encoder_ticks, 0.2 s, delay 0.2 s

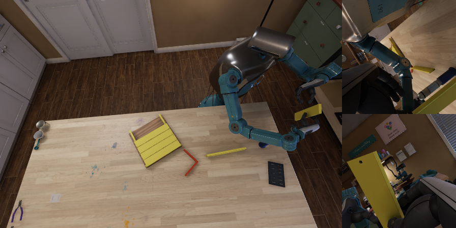R joints 68 20 -25 79 117 -74 20, 545 -40 311, -62 77 -16, 75 64 19, 5, tips 15 36 124, 21 56 125, 5 57 124. L joints 68 28 -25 121 94 -77 -94, 480 30 305, 65 -66 -37, 75 65 14, 27, tips 15 -26 124, 21 -68 125, 4 -68 125. Torso joints 188. Base. Camera 473 -873 1157, -41 21 -89, 55 83 -6
2822,2277,1768,2944,3376,1208,2272,5,15,36,124,21,56,125,5,57,124,2823,2361,1769,3420,3123,1167,976,27,15,-26,124,21,-68,125,4,-68,125,188,0,0,2048

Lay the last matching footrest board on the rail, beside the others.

2822,2277,1768,2944,3377,1208,2272,0,17,54,117,20,44,120,5,52,122,2816,2356,1763,3415,3112,1174,961,27,15,-26,125,21,-68,125,4,-68,125,188,0,0,2048
